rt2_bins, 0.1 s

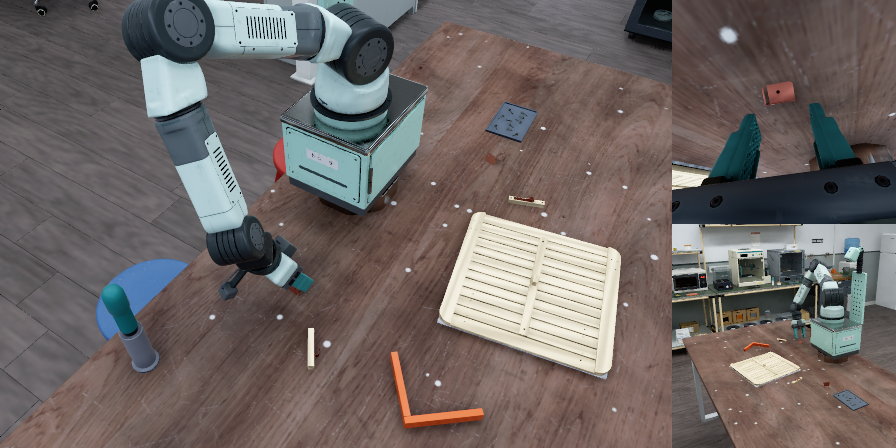R 57 -323 46, 10 49 -87, -98 20 0, 50. Camera 485 -837 903, -37 57 -73, 84 54 0

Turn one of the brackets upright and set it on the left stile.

0 128 128 126 128 128 128 142
